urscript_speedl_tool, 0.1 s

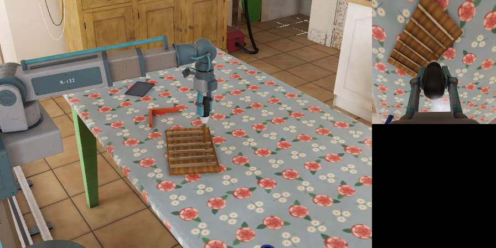R 55 752 1420, 0 100 0, 68 0 73, 36. Base. Camera 914, -1 50 87, 100 2 0

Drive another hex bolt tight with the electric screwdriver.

speedl(in_tool([0.000, 0.000, 0.000, 0.00, 0.00, 0.00]), a=5)
rq_move(201)
set_base([0.000, 0.000, 0.00])
